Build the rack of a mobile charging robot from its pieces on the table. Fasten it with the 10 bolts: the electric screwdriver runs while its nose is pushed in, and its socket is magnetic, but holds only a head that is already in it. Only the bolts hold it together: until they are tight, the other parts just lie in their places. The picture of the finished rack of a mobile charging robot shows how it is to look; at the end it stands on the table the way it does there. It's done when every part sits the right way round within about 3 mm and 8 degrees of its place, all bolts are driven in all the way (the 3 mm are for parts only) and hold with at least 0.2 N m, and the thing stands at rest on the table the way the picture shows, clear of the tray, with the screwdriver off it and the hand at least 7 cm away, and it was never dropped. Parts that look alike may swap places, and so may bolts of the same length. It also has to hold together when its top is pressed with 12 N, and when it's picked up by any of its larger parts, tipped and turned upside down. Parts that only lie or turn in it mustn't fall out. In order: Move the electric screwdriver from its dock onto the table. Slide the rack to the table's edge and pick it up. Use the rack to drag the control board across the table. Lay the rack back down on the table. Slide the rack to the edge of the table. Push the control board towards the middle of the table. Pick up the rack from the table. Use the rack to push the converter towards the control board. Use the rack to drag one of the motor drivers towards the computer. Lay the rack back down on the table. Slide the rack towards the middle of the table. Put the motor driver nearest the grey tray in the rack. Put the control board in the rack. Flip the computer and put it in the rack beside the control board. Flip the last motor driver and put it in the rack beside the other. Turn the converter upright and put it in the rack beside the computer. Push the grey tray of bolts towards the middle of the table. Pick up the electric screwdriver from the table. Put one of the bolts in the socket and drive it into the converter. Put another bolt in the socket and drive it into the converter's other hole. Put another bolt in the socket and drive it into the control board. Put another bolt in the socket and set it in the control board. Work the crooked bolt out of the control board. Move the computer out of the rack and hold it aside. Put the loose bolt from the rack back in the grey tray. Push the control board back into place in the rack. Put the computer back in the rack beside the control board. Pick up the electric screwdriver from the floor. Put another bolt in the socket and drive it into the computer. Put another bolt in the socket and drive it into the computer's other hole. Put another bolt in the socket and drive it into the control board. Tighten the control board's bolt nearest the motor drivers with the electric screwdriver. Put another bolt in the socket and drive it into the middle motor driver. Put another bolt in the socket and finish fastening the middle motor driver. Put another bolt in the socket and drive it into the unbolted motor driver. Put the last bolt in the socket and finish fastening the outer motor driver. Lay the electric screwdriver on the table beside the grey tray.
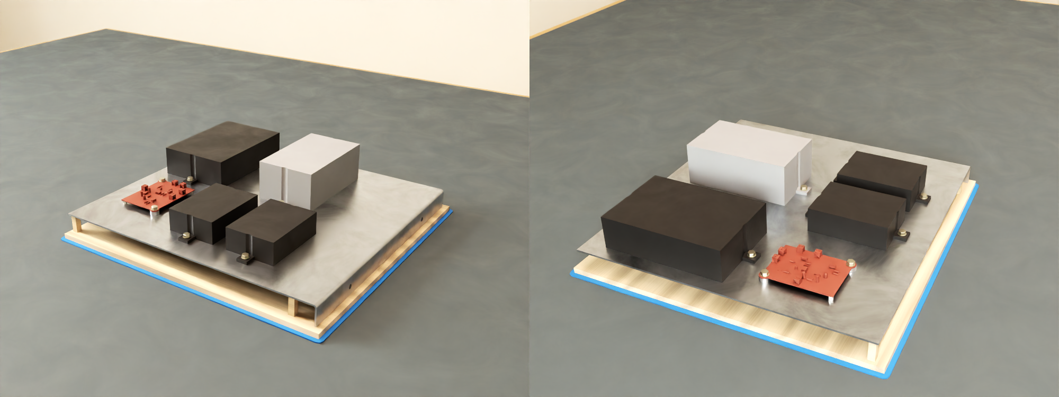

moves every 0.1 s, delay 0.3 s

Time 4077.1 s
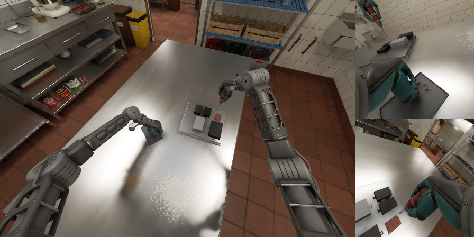C558 R566627368499600496480504598027t516524624i524565625m506566625r490544556e595610266 L467676330506597477401502483000t518459606i519448608m507456568r490460560e399606265 E500558

L500500500m500499498r500499498
Lm500499498
Lr500499499
Rm499486494
hold
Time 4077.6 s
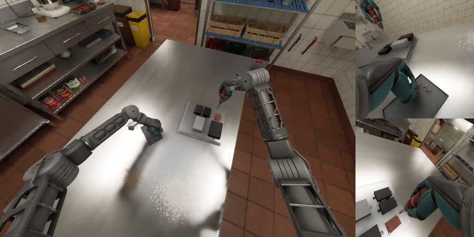C558 R566627368499600496480504598027t516524624i524565625m507567625r490544556e595610266 L466674330506597477401502483000t518459606i519448608m507456564r490458556e398605265 E500558

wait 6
L500495503t501496497i501504497m500500502r500500502
L499490506t500501499i500498499m500500504r500501505
L499489510t500505500i499493500m500501509r500502508
L498494512t500506501m500501506r500501505
L499498510i499495501r500501505
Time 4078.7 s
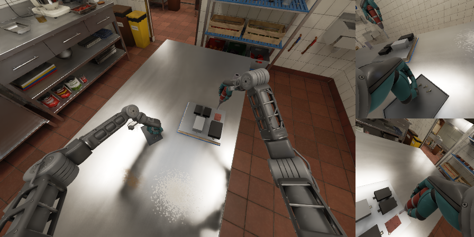C558 R566627368499600496480504598027t515524624i524565625m507567625r490544556e595610266 L466672330506597477401502483000t518460606i519448608m507455564r490457557e398605265 E500558

Li500498500m500500502r500501503
hold
Rt503531489 Lm500500502
Lm499500502
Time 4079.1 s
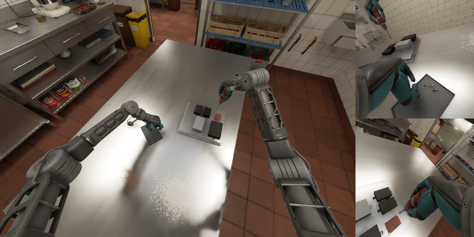C558 R566627368499600496480504598027t515524624i524565625m507567625r490544556e595610266 L466670334506597477401502483001t518465606i518441608m507456571r490459564e401604267 E500558

hold
hold
Lm500500501
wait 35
L500500500500495500500
L500500499501489501500
L499500498501484501500
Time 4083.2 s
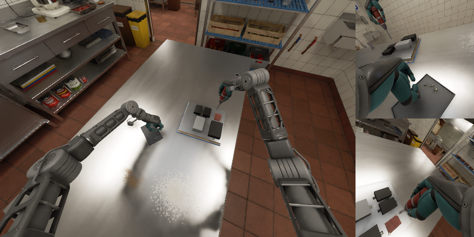C558 R566627368499600496480504598027t516524624i524565625m507567625r490544556e595610266 L466670334506597477401502483002t518466607i518441608m506457574r490460566e401604267 E500558

L498500497501482501500
L499500497501481501500e478495487
L499499497502481501500
Rt504531489 L499499498502481500500
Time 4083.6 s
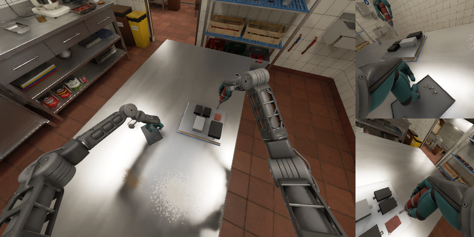C558 R566627368499600496480504598027t516524624i524565625m507567625r490544556e595610266 L466670334509597479406501467002t518466607i518441608m506457574r490460566e397604264 E500558

L499499497502480500500
L500500497502480501500
Rt503531489 L500499497502481501500
L500499497501481501500
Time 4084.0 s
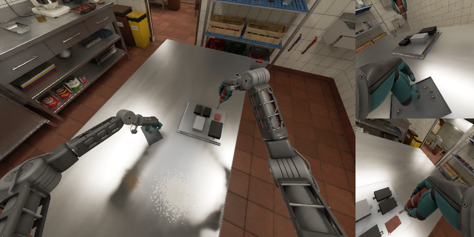C558 R566627368499600496480504598027t516524624i524565625m507566625r490544556e595610266 L465670333513598484418501443002t518466607i518441608m506457574r490460566e388602259 E500558

L500500497501481501500
Rt502531489 L500500497501480501500
L500500497500480501500
L500499497500480501500
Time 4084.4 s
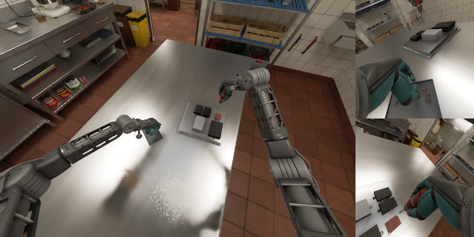C558 R566627368499600496480504598027t516524624i524565625m507566625r490544556e595610266 L465669332514598490437501423002t518466607i518441608m506457574r490460566e383600255 E500558

L500500498501481502500
L500500497501481502500e502507497
L501499497501480502500
L501500497501480502500
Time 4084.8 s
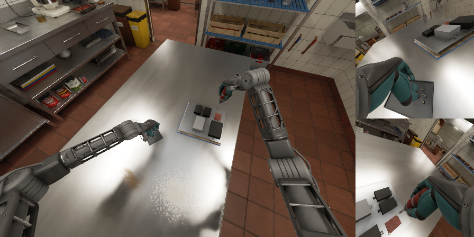C558 R566627368499600496480504598027t516524624i524565625m507566625r490544556e595610266 L465669330515599495460501408002t518466607i518441608m506457574r490460566e382602252 E500558

L501500497501481501500
L501500497500481501500
L500499498500480502500
L501499498500480502500
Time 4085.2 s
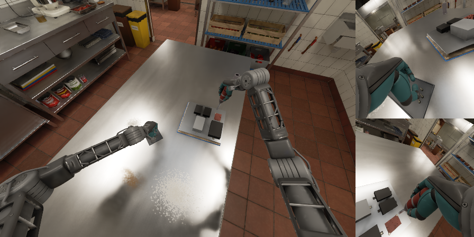C558 R566627368499600496480504598027t516524624i524565625m507566625r490544556e595610266 L465669329513599500487502401002t518466607i518441608m506457574r490460566e383605251 E500558

L500499498500481502500
L500501497499481502500e513507506
L500500497499481502500
L500499497499481502500
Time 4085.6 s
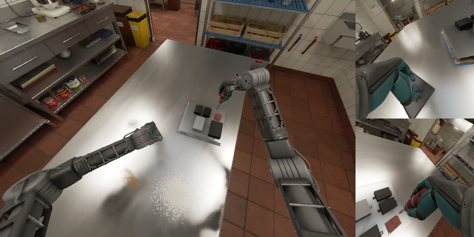C558 R566627368499600496480504598027t516524624i524565625m507566625r490544556e595610266 L465669328511599503515502401002t518466607i518441608m506457574r490460566e387610251 E500558

L501500496499481502500
L501500496499481502500
L501500497500481502500
L500500498499480502500
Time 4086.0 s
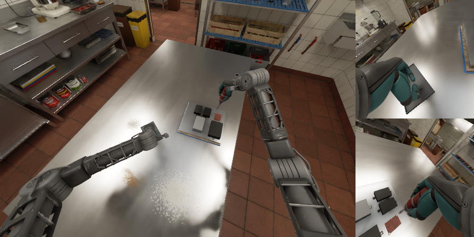C558 R566627368499600496480504598027t516524624i524565625m507566625r490544556e595610266 L465669327508600504541501409002t518466607i518441608m506457574r490460566e393614253 E500558

L501500498499480502500
L501499498499481502500e520506508
L501500498498481502500
Rt502531489 L500500498498481501500
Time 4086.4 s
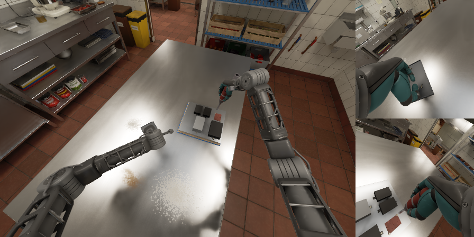C558 R566627368499600496480504598027t516524624i524565625m507566625r490544556e595610266 L465669326504600505565501424002t518466607i518441608m506457574r490460566e400618256 E500558

L501500497498481501500
L501499497499481501500
L502499498499481501500e517499510
L502500499498482501500e507476525
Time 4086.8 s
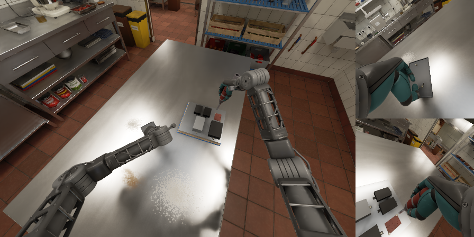C558 R566627368499600496480504598027t516524624i524565625m507566625r490544556e595610266 L465669324501600503583501444002t518466607i518441608m506457574r490460566e408621258 E500558

Ri497486496 L500499499498483501500e502462532
L497498500499486501500e501468524
L499500499499490500500e502482514
L500501498499495500500
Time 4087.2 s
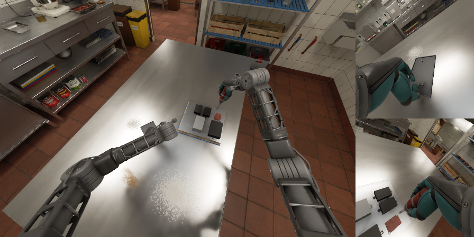C558 R566627368499600496480504598027t516524624i524565625m507566625r490544556e595610266 L466669323499600501595501468002t518466607i518441608m506457574r490460566e414619263 E500558

hold
hold
Rt502531489
hold
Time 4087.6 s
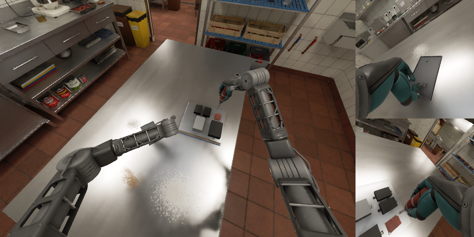C558 R566627368499600496480504598027t516524624i523566625m507566625r490544556e595610266 L465669323498600500598502480002t518466607i518441608m506457574r490460566e415610270 E500558

hold
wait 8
Rt501531489
hold
hold
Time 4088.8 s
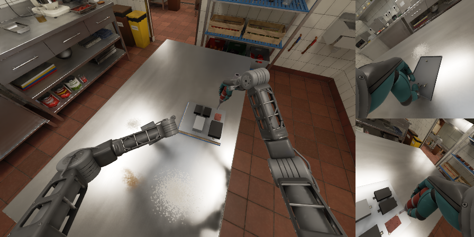C558 R566627368499600496480504598027t516524624i523566625m507567625r490544556e595610266 L465669323499600500598501480002t518466607i518441608m506457574r490460566e415610270 E500558

Rt502531489
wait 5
Rt503531489
hold
hold
hold
hold
